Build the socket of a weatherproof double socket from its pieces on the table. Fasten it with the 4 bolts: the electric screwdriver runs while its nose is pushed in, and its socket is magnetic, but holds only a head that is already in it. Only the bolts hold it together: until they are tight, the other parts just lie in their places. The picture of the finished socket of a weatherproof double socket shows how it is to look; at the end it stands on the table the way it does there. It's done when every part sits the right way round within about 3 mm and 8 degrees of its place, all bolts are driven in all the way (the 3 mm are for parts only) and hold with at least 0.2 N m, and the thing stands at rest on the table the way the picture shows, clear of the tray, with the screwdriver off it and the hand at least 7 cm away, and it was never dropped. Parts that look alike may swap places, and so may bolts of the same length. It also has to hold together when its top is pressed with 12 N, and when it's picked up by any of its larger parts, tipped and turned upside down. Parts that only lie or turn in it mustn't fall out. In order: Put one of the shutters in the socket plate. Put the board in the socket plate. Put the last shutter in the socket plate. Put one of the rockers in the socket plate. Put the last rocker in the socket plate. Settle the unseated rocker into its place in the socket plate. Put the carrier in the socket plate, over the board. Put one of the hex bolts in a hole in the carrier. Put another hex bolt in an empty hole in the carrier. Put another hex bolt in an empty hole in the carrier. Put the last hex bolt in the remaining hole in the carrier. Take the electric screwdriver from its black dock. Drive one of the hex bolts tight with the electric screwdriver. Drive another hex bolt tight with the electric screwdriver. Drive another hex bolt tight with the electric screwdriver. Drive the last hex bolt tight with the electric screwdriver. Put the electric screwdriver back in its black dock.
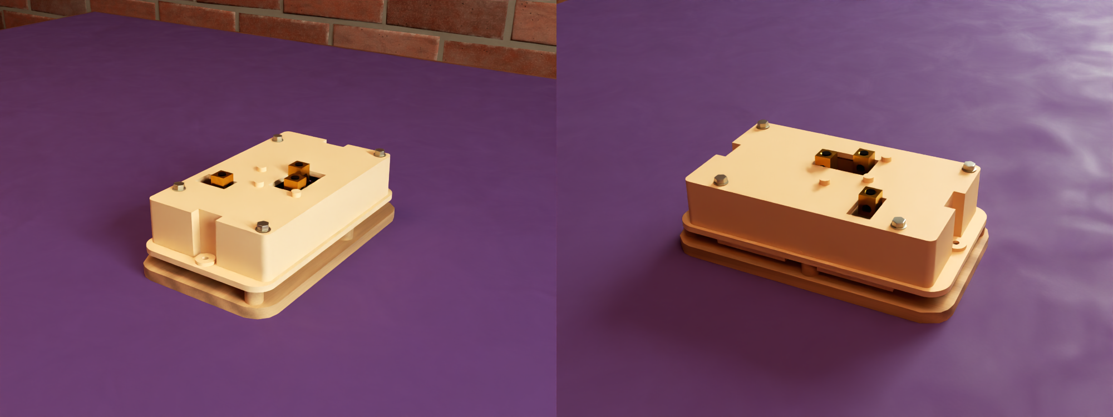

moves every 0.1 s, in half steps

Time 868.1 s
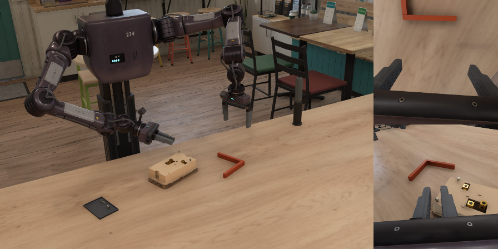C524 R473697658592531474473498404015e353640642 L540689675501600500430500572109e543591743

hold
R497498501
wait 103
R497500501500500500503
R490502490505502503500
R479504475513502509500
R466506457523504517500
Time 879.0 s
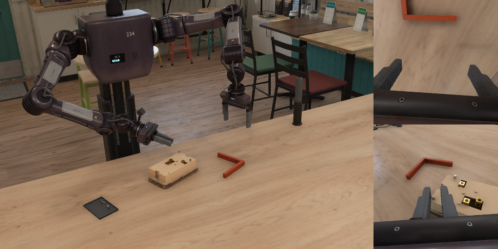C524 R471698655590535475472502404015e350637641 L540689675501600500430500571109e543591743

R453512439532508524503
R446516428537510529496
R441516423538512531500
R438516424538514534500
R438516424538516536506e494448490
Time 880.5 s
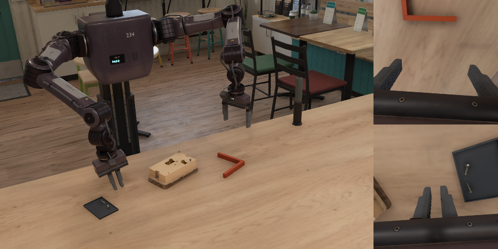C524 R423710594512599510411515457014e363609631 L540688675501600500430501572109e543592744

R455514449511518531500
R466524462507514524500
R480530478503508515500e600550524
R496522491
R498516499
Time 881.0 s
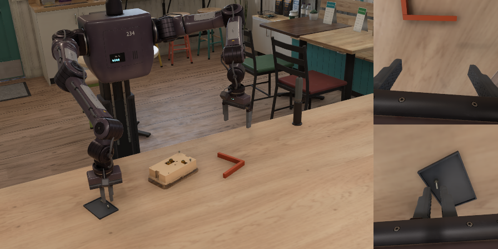C524 R416715584495598517405500469014e387615634 L540689675501600500430500572109e543591744

R495508504
hold
hold
hold
hold
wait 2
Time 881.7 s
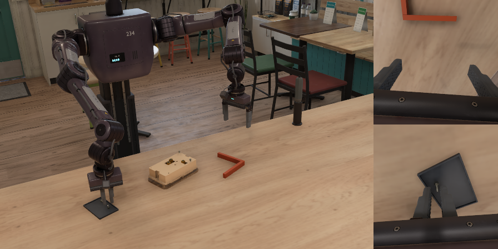C524 R416717584495599516405500469014e388616635 L540689675501600500430500572109e543591744

hold
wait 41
R494508506500498500500
R492518507
R492520507
R493514505
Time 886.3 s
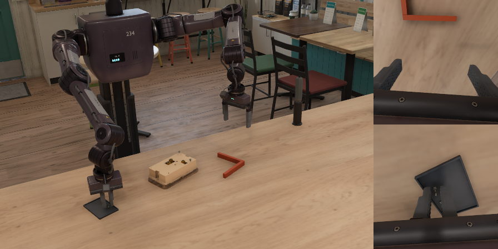C524 R415720584495598516405500468014e390619636 L540689675501600500430500572109e543591744

R496510507
R496508507
R495504504
hold
R497498505500500500500
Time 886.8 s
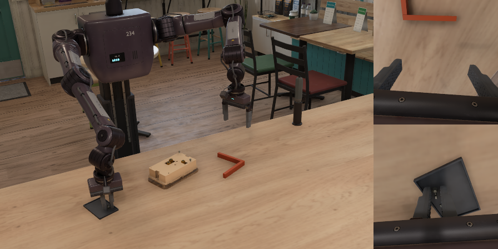C524 R415722584495598516405500468014e391621637 L540689675501600500430500572109e543591744

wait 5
R494498506
hold
hold
hold
hold
R496498507500500500497
hold
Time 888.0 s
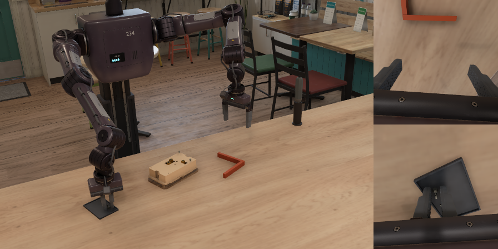C524 R415722584494598517405500468014e392621637 L540689675501600500430500572109e543591744

hold
hold
R494498506500500500497
hold
hold
hold
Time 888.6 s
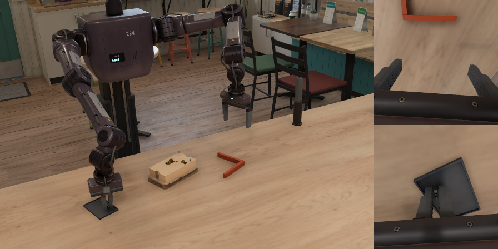C524 R415722584494598517405500468009e392621637 L540689675501600500430500572109e543591744

R496498507500500500497
R496498507500500500507
hold
hold
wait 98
R495494504501500498490
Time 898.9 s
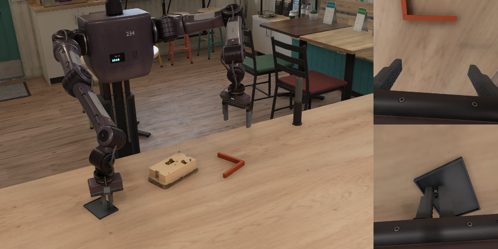C524 R415722584494598517405500468009e392621637 L540689675501600500430500572109e543591744

R495480504
R495462504
R496438507
R501426512498496495500
R518436521493488483500
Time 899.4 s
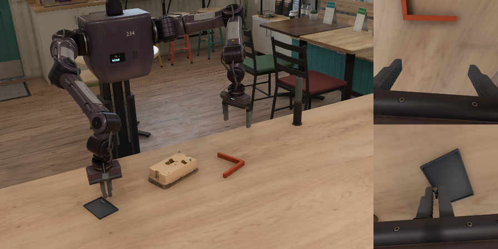C524 R416709584498599515406503465008e382611632 L540689675501600500430500572109e543591744

R536450530491482470500e397472486
R552464534484476462500
R562480540479472455500
R571488545475470453500
R571492545474468452500
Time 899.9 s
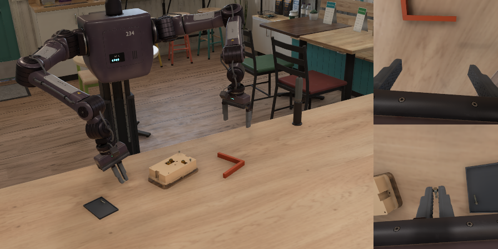C524 R433701594533594500424527440008e353607632 L540688675501600500430500572109e543591744

R570492547469470452500
R569492548465472454500
R568492547463474455500
R569492546460474456500
R568492547459476458500
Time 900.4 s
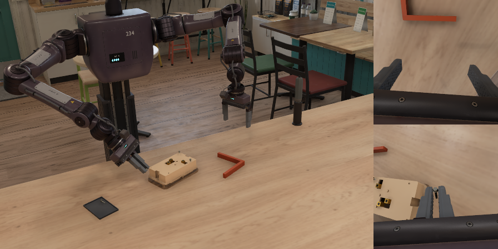C524 R452698606570570485455526415008e338615637 L540688675501600500430500572109e543591743

R567492549456478459500e500542509
R563492547455482460500
R562492545454486462500
R550506538462490469500
R533526527475494480500
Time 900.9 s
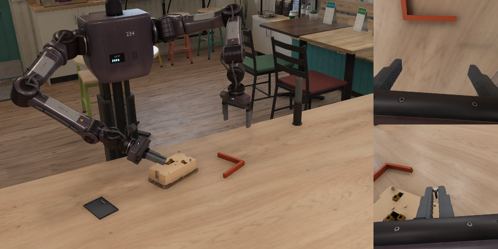C524 R468698617590536475472503404008e341628640 L540689675501600500430500572109e543591743

R517532516486496488500
R504528509494498494500
R498518504
hold
hold
hold
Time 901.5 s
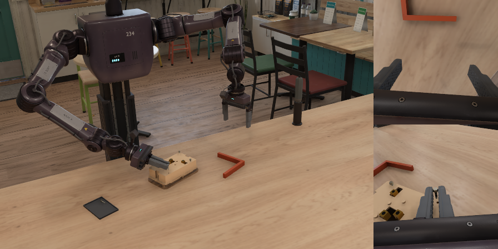C524 R469703618592531475473500404008e345635641 L540689675501600500430500572109e543591743

hold
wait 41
R497502501
R497508501502500501500
R497512501504500500500
R499512502
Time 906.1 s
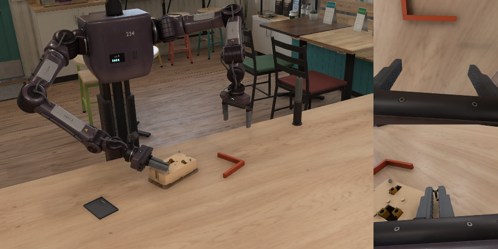C524 R469705618591532475473502404008e346635641 L540689675501600500430500572109e543591743

R499510502
hold
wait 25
R497498501
R497500501
R497502501
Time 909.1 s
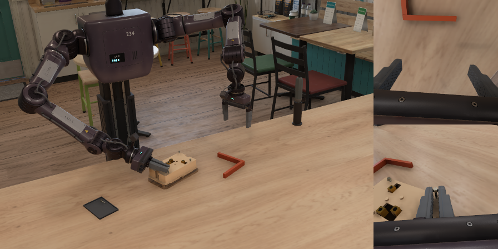C524 R469706618591532475473502404008e346636641 L540689675501600500430500572109e543591743

R497504501
R497506501
R497510501
hold
R500500500500500500500
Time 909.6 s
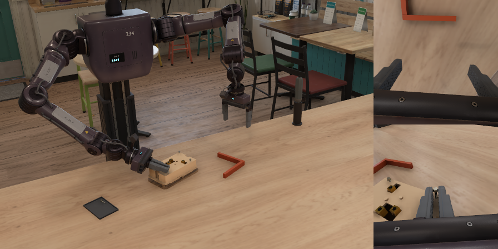C524 R469706618592531475473502404008e347637642 L540688675501600500430501572109e543591743

hold
hold
R498498504
hold
hold
hold
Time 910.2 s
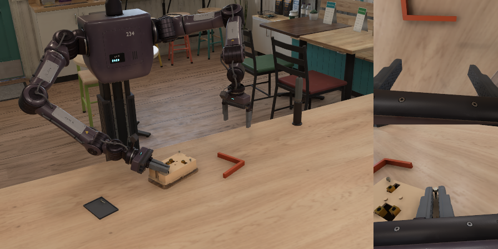C524 R469707618592531475473502404008e347637642 L540689675501600500430500572109e543591744

hold
hold
hold
hold
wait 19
R499496502
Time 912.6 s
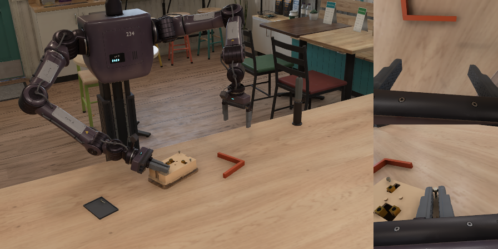C524 R469707618592531475473502404008e347637642 L540689675501600500430500572109e543591744

R499496502502500501500
R497498501
R496502498
R498506499
R497510501
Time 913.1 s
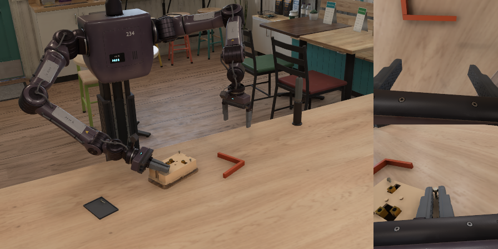C524 R469706618592531475473503404008e347637642 L540688675501600500430500571109e543591743

R497512501499500502500
R499498502500500500500
R499498502
hold
hold
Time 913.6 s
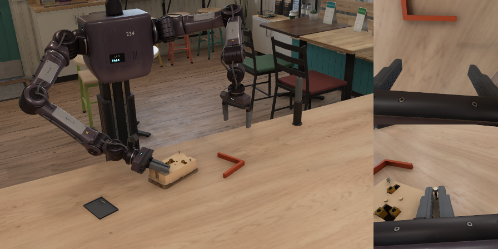C524 R469706618592530475473503404008e347637642 L540689675501600500430500572109e543591743

hold
hold
hold
hold
hold
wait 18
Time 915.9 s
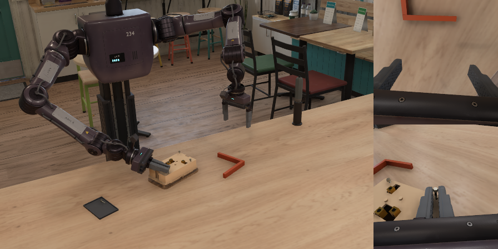C524 R469706618592530475473503404008e347637642 L540689675501600500430500572109e543591743

R499498502499500502500
R499496502500500504500
R496498503
R495500502
R496506503
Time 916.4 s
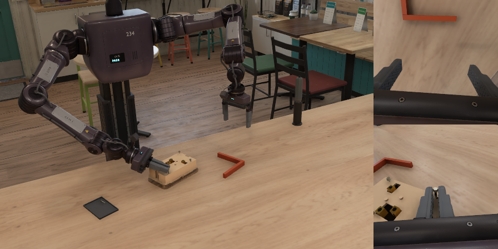C524 R469706618591532475473502404008e347636641 L540689675501600500430500572109e543591743

R497508501
R497510501
hold
R499498502500500500500
R499498502
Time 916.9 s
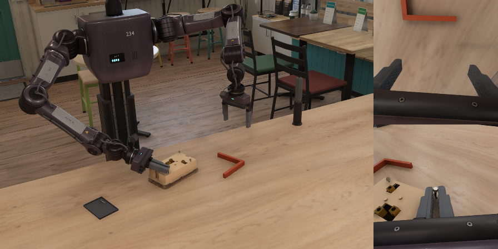C524 R469707618592531475473502404008e347637642 L540689675501600500430500572109e543591743

hold
hold
hold
hold
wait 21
R499498502501500503500
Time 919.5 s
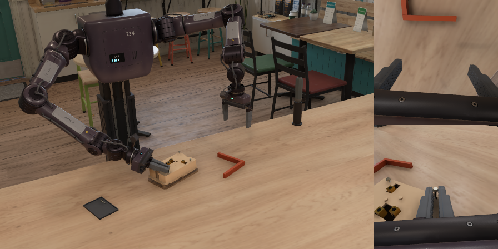C524 R469706618592531475473502404008e347637642 L540689675501600500430500572109e543591743

hold
hold
R496502503
R496506503
R497510501
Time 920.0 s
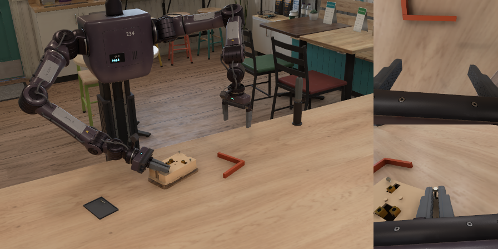C524 R469707618592532475473502404008e347637642 L540689675501600500430500572109e543591743

R497512501
hold
R499500502500500500500
R499498502
hold
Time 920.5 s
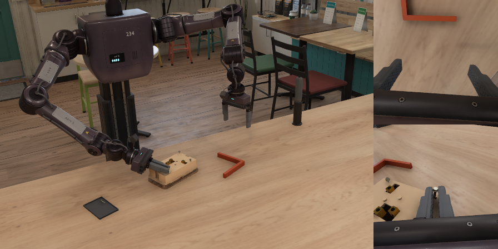C524 R469707618592531475473502404008e347637642 L540689675501600500430500572109e543591743

hold
hold
hold
hold
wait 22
R499498502501500503500
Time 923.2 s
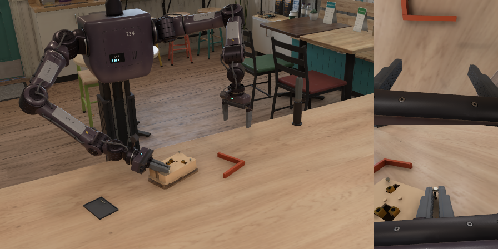C524 R469707618592531475473502404008e347637642 L540689675501600500430500572109e543591743

hold
R496500503
R496502503
R496506503
R496510503
